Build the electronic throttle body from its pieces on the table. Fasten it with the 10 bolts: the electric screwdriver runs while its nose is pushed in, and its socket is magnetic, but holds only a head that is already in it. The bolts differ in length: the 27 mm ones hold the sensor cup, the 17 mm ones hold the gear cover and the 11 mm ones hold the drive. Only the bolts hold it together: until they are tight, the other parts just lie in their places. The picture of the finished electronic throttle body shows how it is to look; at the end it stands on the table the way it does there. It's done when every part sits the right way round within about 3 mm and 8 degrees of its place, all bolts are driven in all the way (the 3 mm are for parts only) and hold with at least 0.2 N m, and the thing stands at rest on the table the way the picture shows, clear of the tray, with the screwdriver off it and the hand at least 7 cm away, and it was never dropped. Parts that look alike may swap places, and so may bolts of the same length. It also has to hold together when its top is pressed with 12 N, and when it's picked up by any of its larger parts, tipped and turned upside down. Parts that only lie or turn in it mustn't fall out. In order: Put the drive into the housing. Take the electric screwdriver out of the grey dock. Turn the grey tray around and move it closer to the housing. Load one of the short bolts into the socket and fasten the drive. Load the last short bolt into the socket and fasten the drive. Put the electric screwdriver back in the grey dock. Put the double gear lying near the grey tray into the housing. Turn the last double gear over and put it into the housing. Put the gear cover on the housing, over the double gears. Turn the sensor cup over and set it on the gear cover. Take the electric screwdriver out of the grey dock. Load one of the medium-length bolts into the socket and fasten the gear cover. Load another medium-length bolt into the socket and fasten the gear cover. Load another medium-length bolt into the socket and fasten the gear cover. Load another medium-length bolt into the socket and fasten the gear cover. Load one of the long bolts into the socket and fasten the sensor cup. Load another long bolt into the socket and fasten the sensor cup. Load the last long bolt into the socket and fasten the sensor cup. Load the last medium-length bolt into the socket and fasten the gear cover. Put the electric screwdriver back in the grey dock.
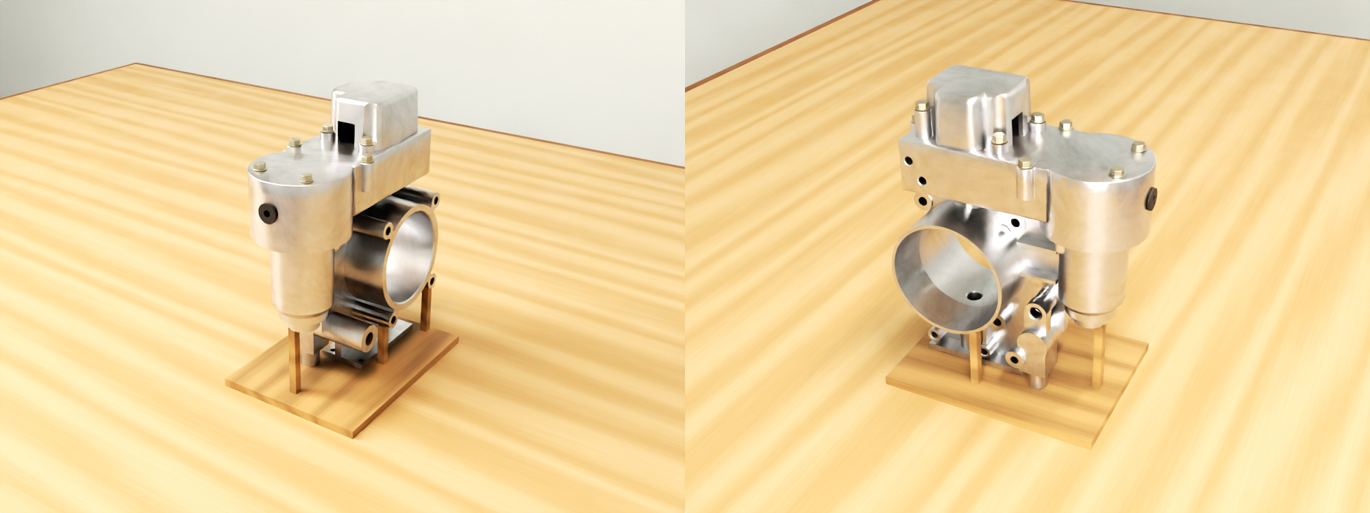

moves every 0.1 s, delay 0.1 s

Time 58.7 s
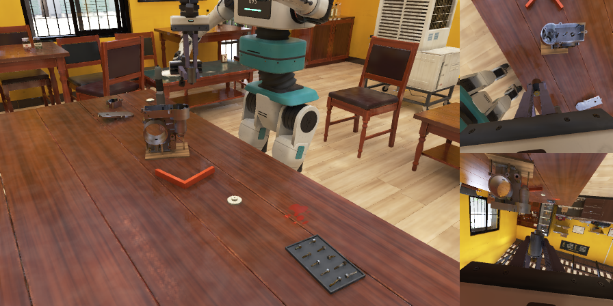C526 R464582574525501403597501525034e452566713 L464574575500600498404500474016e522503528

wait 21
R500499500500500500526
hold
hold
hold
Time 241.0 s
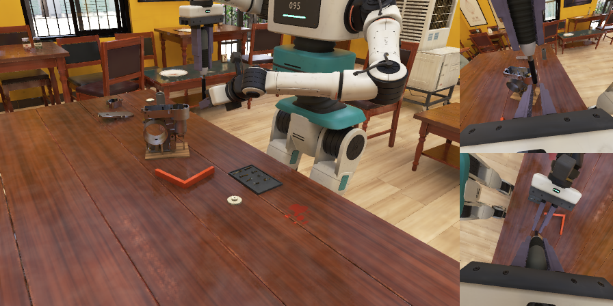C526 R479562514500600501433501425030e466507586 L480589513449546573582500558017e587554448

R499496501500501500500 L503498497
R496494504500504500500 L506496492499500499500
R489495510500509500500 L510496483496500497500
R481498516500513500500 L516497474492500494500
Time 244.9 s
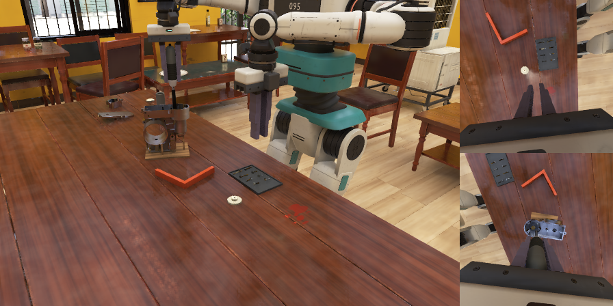C526 R452577537501600501402501482030e459514611 L517591455500600501582500558017e591523440

hold
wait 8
R500502501500501501500
R500505501
R499506501
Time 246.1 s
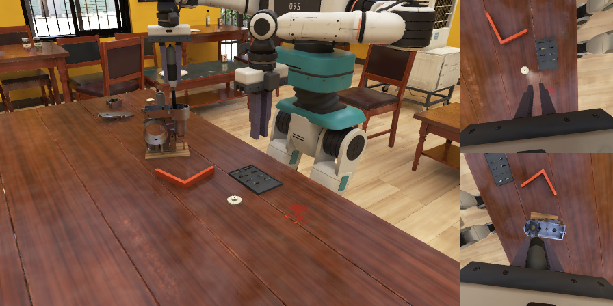C526 R452578537500600501402500482030e459515611 L517591455500600501582500558017e591523440

R499504501
R500503501
hold
R500501501
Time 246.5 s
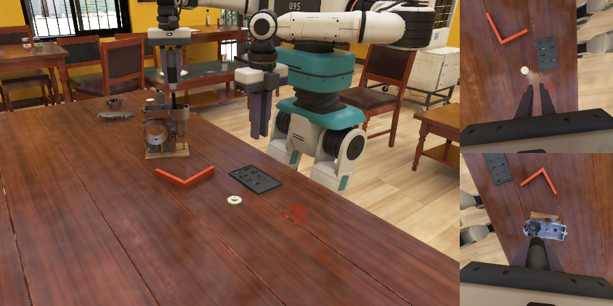C526 R452580537500600501402500482030e459516611 L517591455500600501582500558017e591523440

hold
hold
hold
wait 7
R500501500
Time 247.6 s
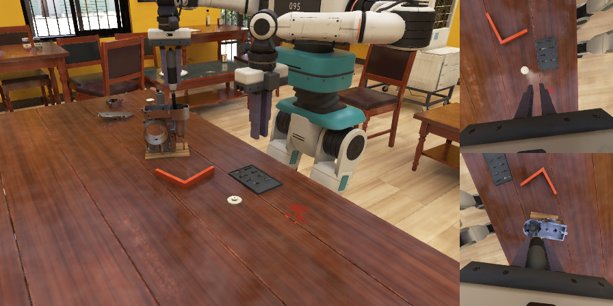C526 R452580537500600500402500482030e459516612 L517591455500600501582500558017e591523440

R500503500
R500504500
R500504500
R500505500
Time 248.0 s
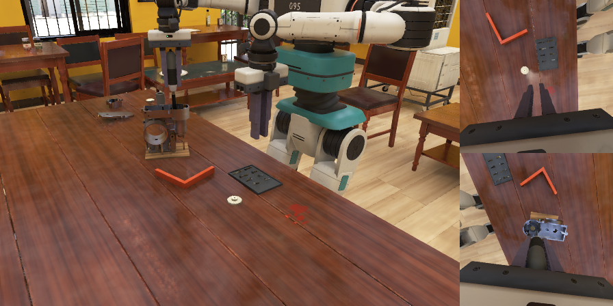C526 R452581537500600501402500482030e459516611 L517591455500600501582500558017e591523440

R500506500
R500506500
hold
hold
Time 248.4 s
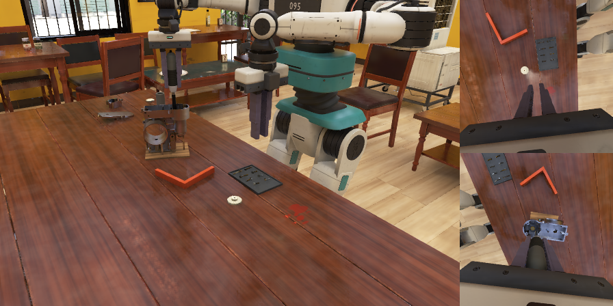C526 R452582537500600501402500482030e459517611 L517591455500600501582500558017e591523440

hold
R500505500
hold
hold
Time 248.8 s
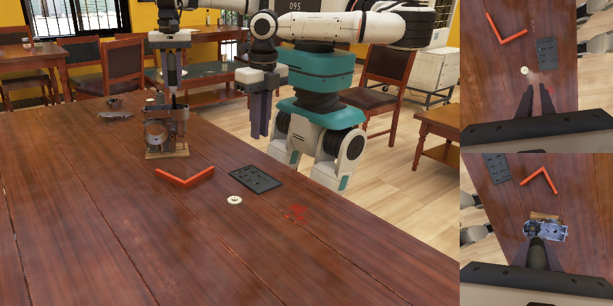C526 R452582537500600501402500482030e459517611 L517591455500600501582500558017e591523440

R500505500
hold
R500505500
hold
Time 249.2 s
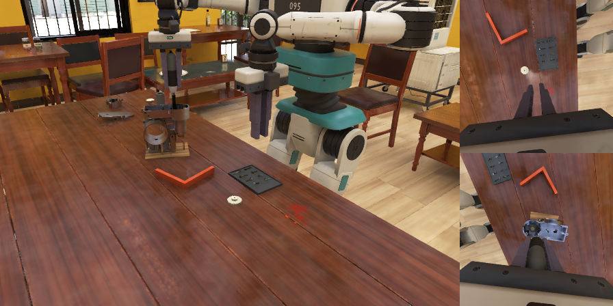C526 R452583537500600501402500482030e459517611 L517591455500600501582500558017e591523440

R500506500
hold
hold
hold
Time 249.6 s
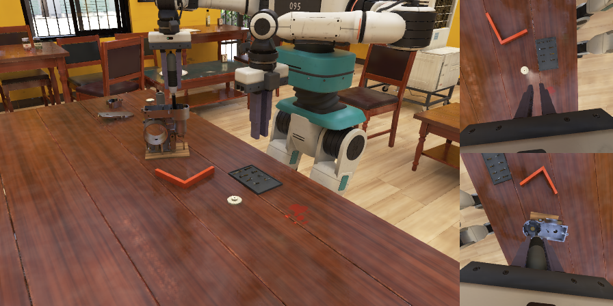C526 R452583537500600501402500482030e459517611 L517591455500600501582500558017e591523440

hold
hold
hold
R500505500
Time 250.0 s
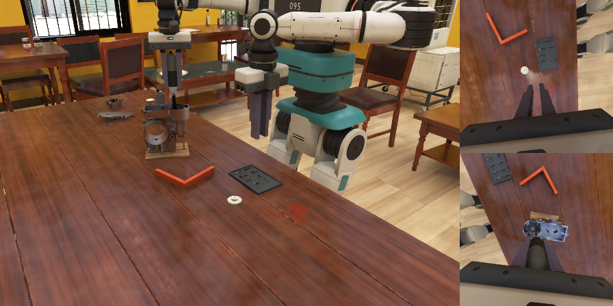C526 R452583537500600501402500482030e459517611 L517591455500600501582500558017e591523440

hold
hold
R500505500
hold
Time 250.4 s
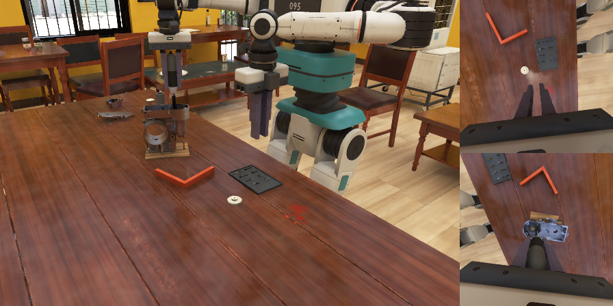C526 R452583537500600501402500482030e459517611 L517591455500600501582500558017e591523440

R500505500
hold
R500505500
R500506500
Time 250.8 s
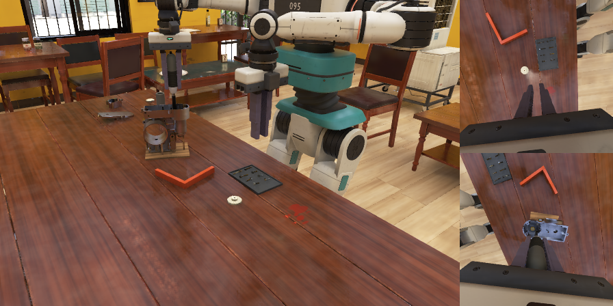C526 R452583537500600501402500482030e459517611 L517591455500600501582500558017e591523440

hold
hold
hold
hold
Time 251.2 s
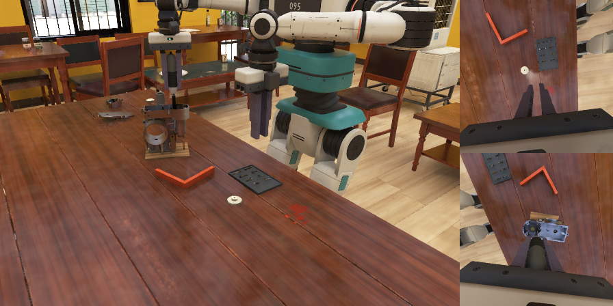C526 R452583537500600501402500482030e459517611 L517591455500600501582500558017e591523440

hold
hold
hold
hold
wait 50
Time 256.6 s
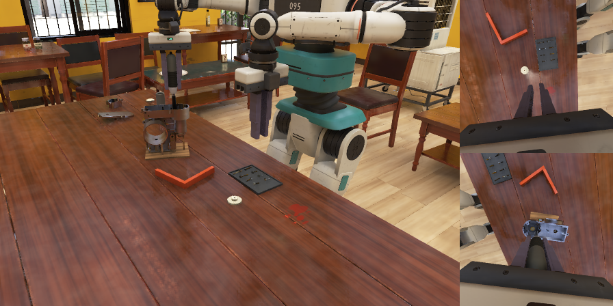C526 R452583537500600501402500482030e459517611 L517591455500600501582500558017e591523440

hold
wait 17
R500503500 L498504499
R500499500 L497510498500499500504
R500493500 L496519496500498500500
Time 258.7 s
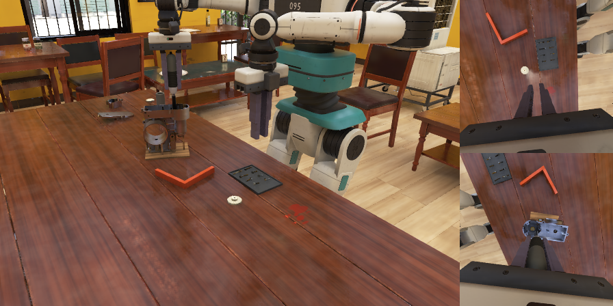C526 R452583537500600501402500482030e459517611 L517591455500600501582500558017e591523440

R500486499 L495528493500496500503
R500474499 L495535491499495500500
R500467500 L495539489499494500500
R500467500 L494542488500494500500
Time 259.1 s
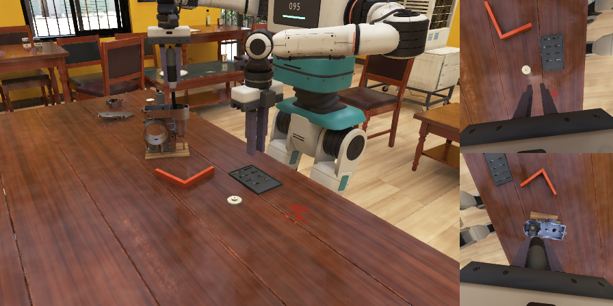C526 R452577537500600501402500482030e459515611 L515603452500600501578499562021e589528441

R500470500 L493543488500494501500
R500476500 L494541490499495501500
R500484500499500500500 L495536491499495501500
R500492500 L496527493500496501500
